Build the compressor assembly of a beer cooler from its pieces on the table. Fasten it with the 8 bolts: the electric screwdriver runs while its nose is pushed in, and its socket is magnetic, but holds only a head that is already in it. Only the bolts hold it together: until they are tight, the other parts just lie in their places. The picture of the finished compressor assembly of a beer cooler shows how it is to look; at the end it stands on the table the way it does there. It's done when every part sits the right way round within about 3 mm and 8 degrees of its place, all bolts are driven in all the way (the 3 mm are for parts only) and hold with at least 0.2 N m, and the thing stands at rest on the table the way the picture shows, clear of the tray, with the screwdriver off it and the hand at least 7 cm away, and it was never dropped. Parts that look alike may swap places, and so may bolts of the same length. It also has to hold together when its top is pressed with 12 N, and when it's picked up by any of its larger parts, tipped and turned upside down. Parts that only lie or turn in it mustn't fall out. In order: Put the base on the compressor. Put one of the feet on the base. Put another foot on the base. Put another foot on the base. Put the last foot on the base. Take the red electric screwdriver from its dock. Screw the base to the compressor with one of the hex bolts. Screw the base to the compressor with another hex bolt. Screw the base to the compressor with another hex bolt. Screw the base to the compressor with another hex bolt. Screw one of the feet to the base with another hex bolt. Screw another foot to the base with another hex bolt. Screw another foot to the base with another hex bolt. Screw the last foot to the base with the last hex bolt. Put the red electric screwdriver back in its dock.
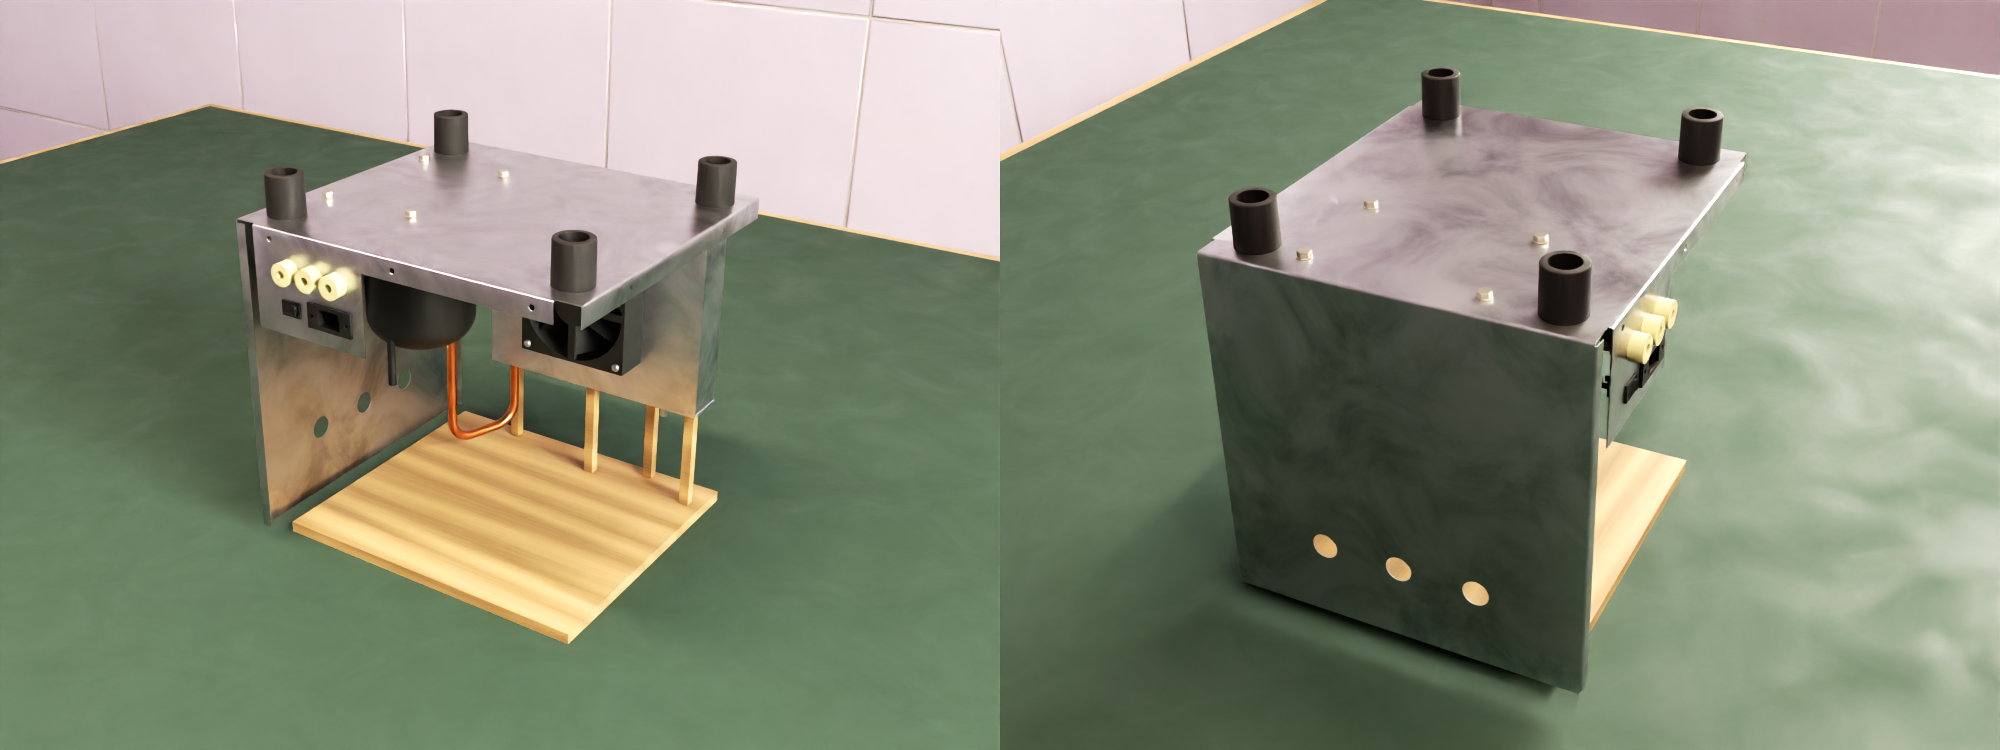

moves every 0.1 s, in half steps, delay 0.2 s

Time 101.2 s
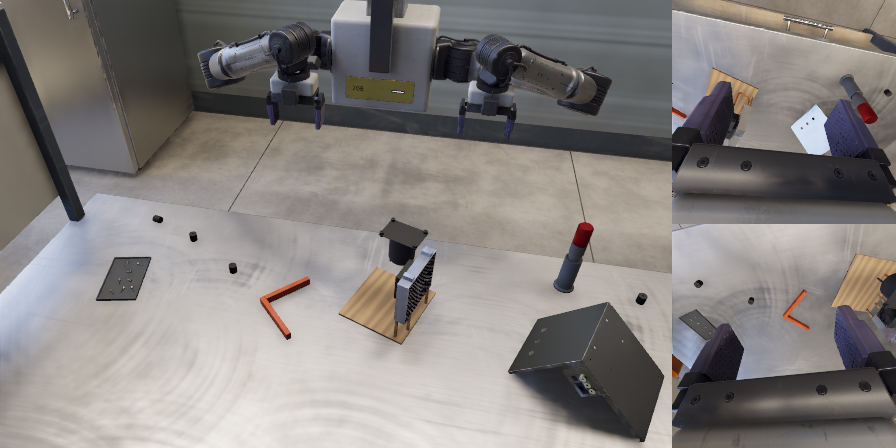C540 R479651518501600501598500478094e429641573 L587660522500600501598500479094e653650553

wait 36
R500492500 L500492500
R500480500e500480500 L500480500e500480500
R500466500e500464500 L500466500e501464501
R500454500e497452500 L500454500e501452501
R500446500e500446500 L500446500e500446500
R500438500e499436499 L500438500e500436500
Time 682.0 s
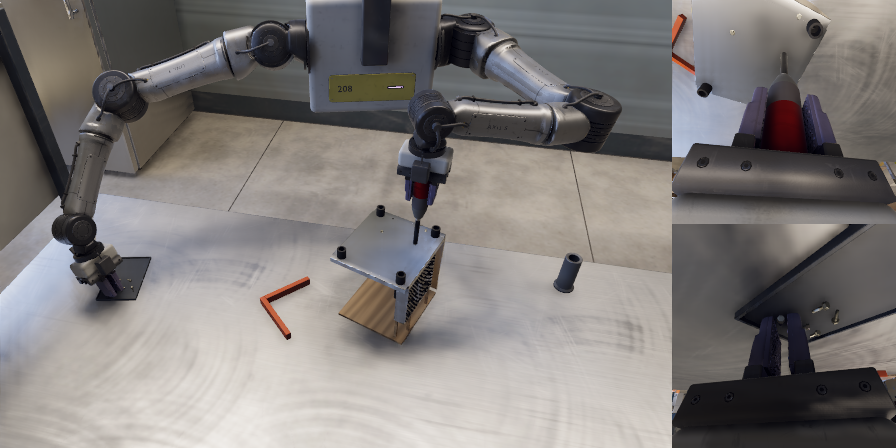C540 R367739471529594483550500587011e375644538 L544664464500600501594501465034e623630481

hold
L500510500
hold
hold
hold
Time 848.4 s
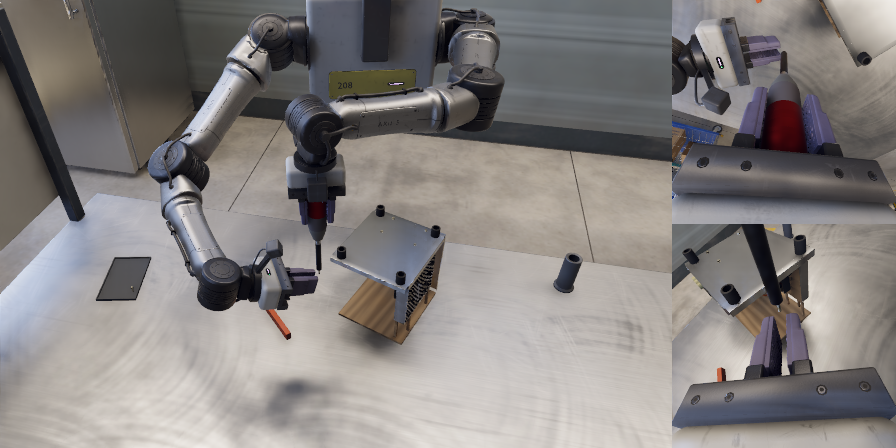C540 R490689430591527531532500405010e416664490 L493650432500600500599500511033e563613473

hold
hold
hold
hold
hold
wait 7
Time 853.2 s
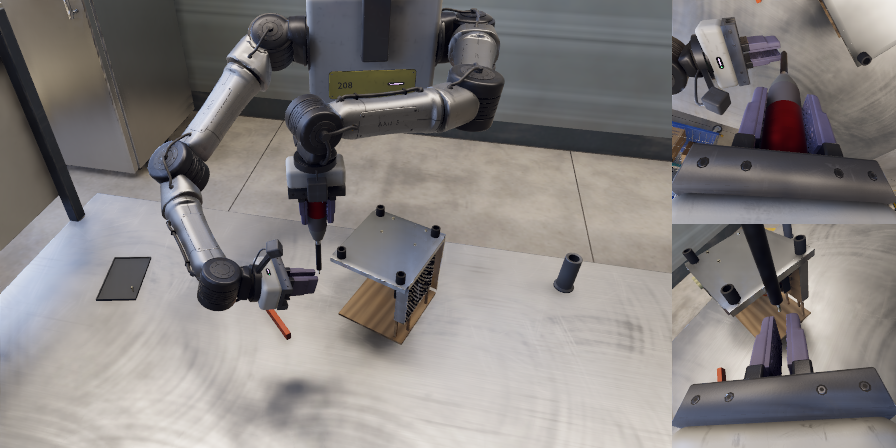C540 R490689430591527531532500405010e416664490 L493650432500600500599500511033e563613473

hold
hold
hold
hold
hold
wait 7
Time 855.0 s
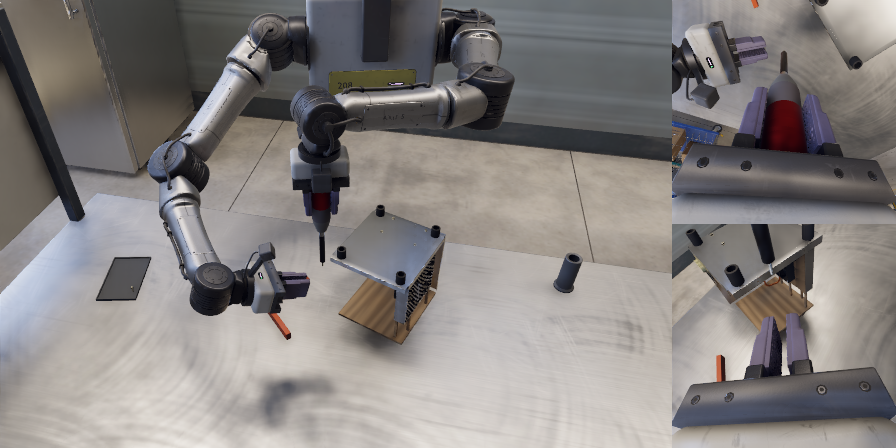C540 R484693431589529535538496408010e416664490 L495648437500600499599500511033e567612472

R436524528478468504500e485484502 L530500568
R436524528478468504500 L528508561
R437522527479468505500 L522516547
R436524528480468504500 L512522525
R437524527479468502500 L502524507
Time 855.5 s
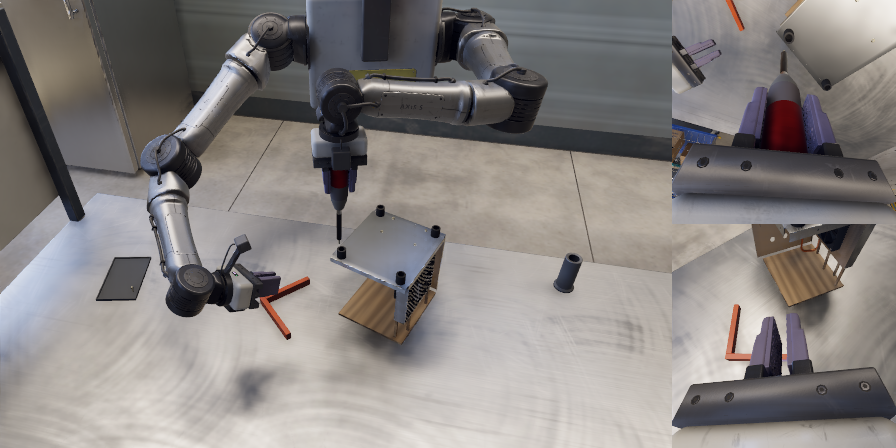C540 R470698438577539550560482422010e412661492 L503649452500600499599500511033e581613471

R436524525478468504500 L499524499
R437524524479468505504 L499520499
R437524524479470505500 L500516500
R437524524478470504500 L501514499
R436524522479468502500 L499514499e503502500
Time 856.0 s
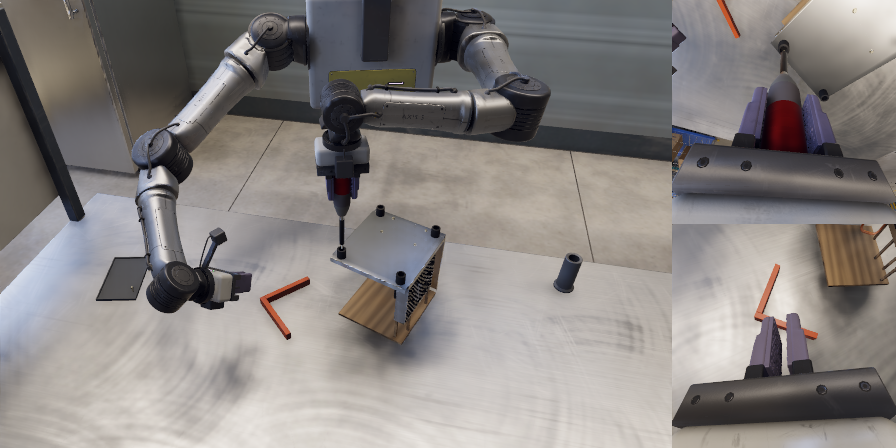C540 R453704445559553561580472447010e407659494 L504655456500600500599500511033e583617471

R436524522480468504500 L499512499
R436524522479470505500 L500506500
R436524525478468504500
R436522525478468504500
R436522522478470504503
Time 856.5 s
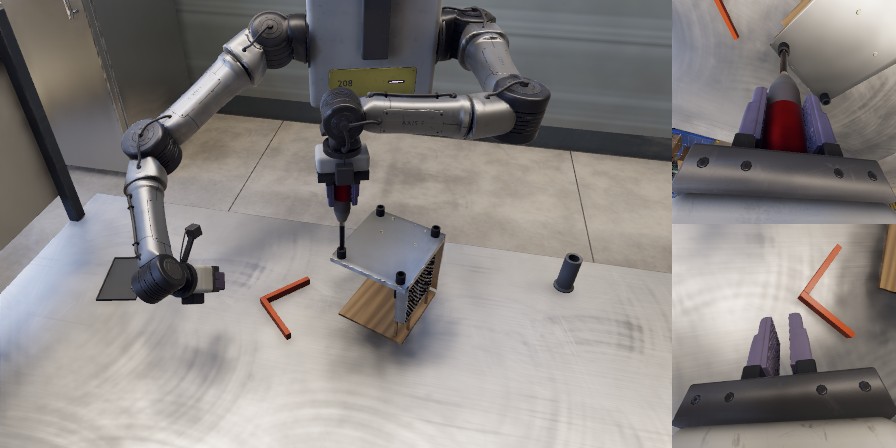C540 R435711452537569563593467481014e401656500 L504659456500600500599500511033e584619471

R436522519478470504500
R434520521480468504500
R437522521480468504497
R437524521478470504500
R436524519478470504500
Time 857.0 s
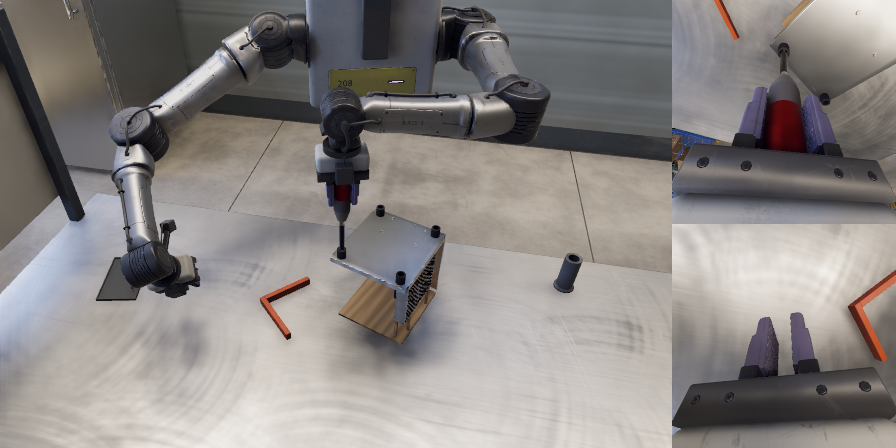C540 R418717458517581556594470515017e392653508 L504659456500600500599500511033e584619471

R436524519478470504500
R437524518478468504505
R440522518478468504514
R441522519480470504500
R441522519479470502500
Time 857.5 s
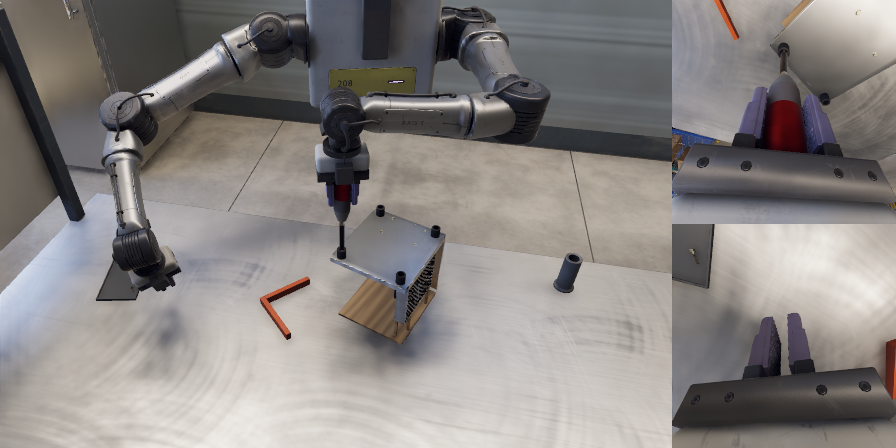C540 R402723464500591540586479546012e384649518 L504659456500600500599500511033e584619471

R440520518478470504500
R438520519478470504493
R441520519479470502500
R448522518482474502500
R467530513487482502500
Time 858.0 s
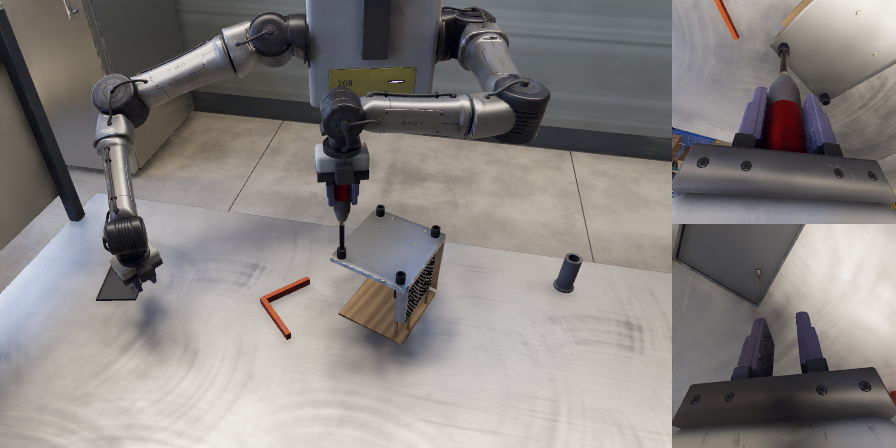C540 R386729469489597520570494571026e378643529 L504659456500600500599500511033e584619471

R486532506493492502500
R497520500
hold
hold
hold
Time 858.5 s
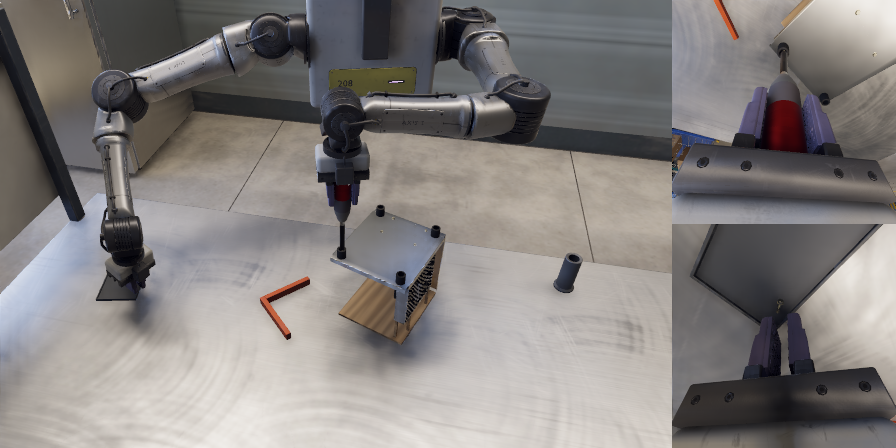C540 R380735472485598511562501579012e376642533 L504659456500600500599500511033e584619471

hold
hold
hold
hold
hold
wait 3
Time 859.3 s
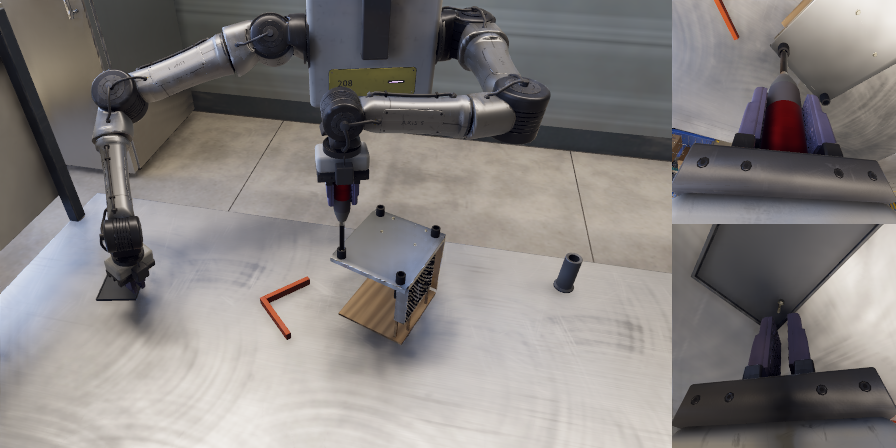C540 R380735472485598511562501579012e376642533 L504659456500600500599500511033e584619471

hold
hold
hold
hold
hold
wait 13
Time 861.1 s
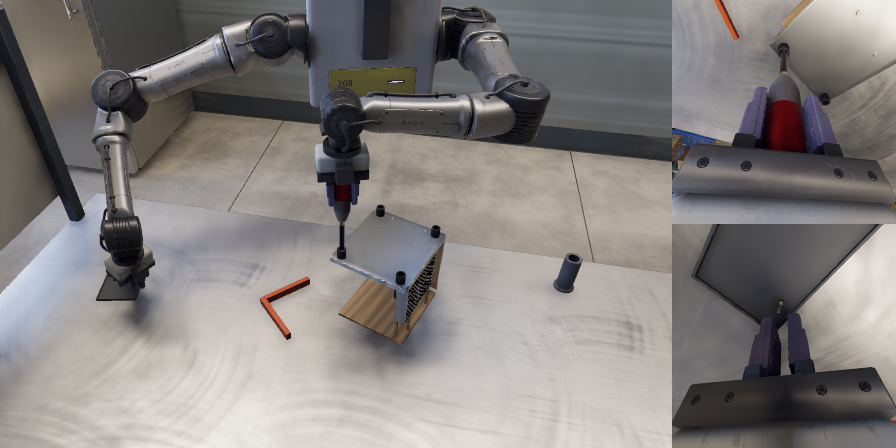C540 R380735472485598511562501579012e376642533 L504659456500600500599500511033e584619471

hold
hold
hold
hold
hold
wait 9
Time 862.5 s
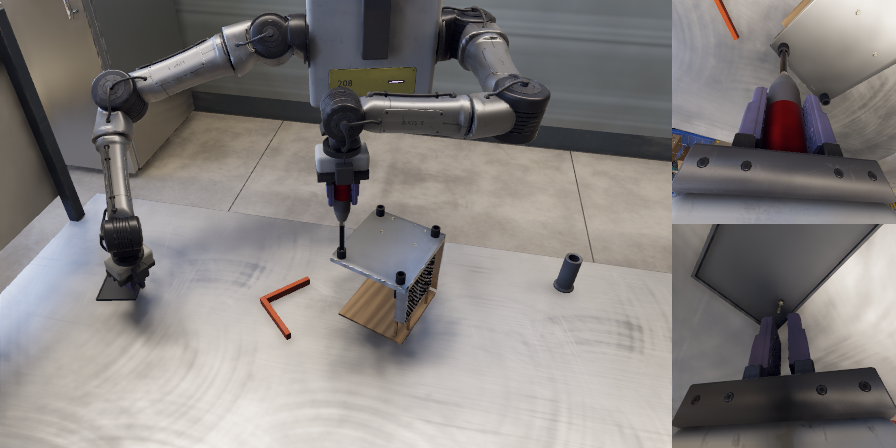C540 R380735472485598511562501579012e376642533 L504659456500600500599500511033e584619471

R493502505
R483504512 L499500499
R477506516 L499502499
R474508519 L499502499
R475508518 L500502500
R479510516 L500504500
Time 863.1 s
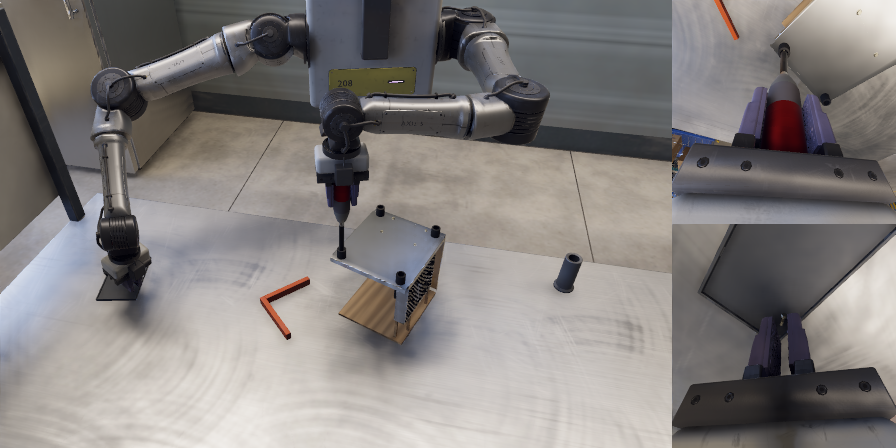C540 R376736474485598511562501579012e376641534 L504659455500600500599500511033e583619471

R485512510
R493516505 L500502500
R500514500
R501510499 L500504500
R499506501501500501500
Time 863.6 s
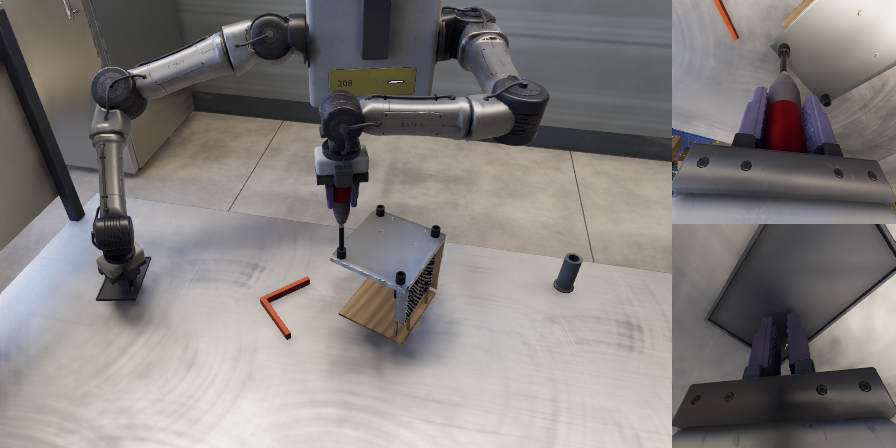C540 R373739477485598511562501579012e375641535 L504660455500600500599500511033e583619471

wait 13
L500500500
L501496501
L500494503
hold
hold
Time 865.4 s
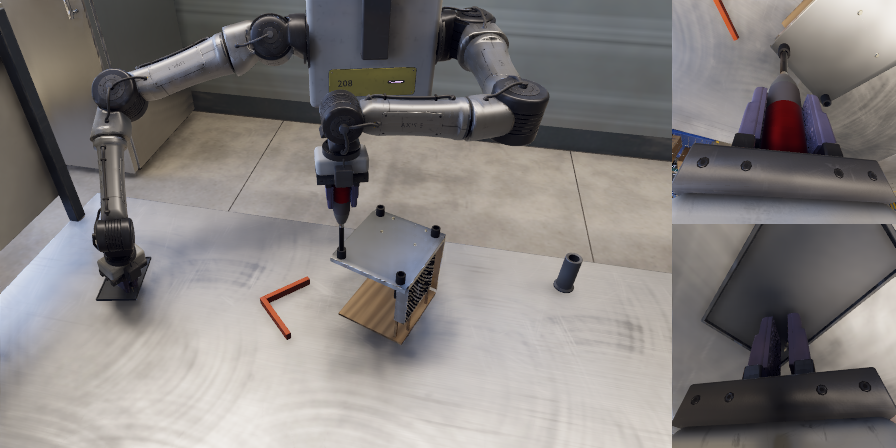C540 R373740477485598511562500579012e376642535 L504660455500600500599500511033e583619471

L500500500
L500502500
L500504500
L500504500
hold
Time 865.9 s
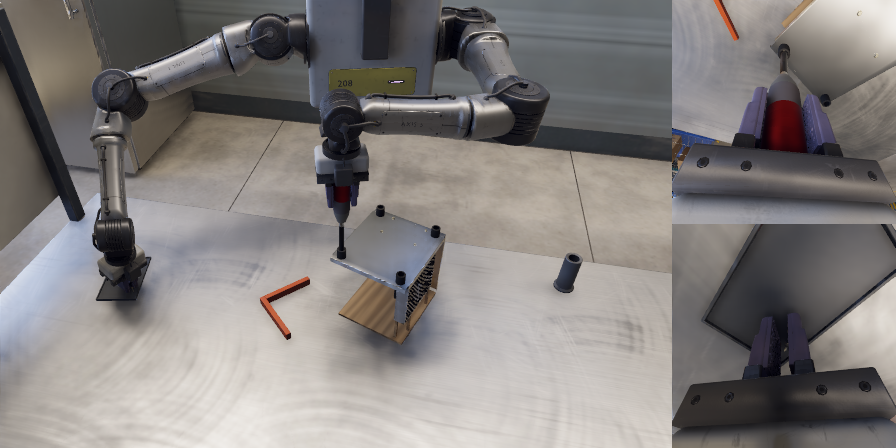C540 R373740477485598511562500579012e376642535 L504660456500600500599500511033e583619471

L500502500
hold
hold
hold
hold
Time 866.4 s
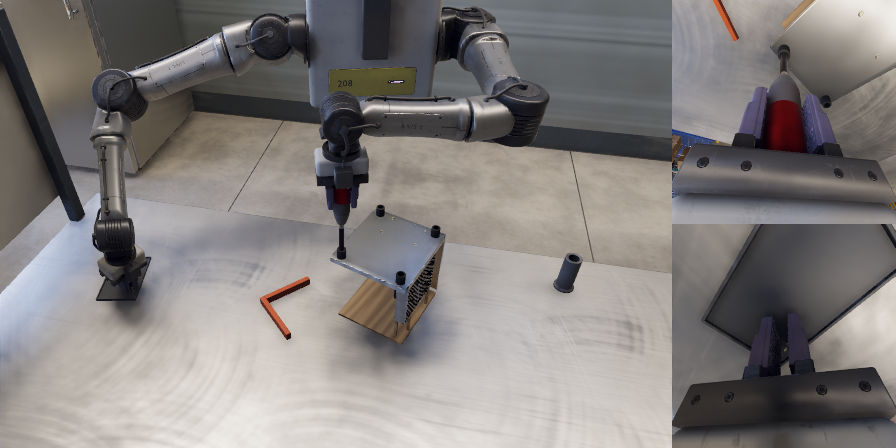C540 R373740477485598511562500579012e376642535 L504661456500600500599500511033e583620471

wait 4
L499500501
L499502501
L501504501
L501506501
L501504501
L503502503
L500504503
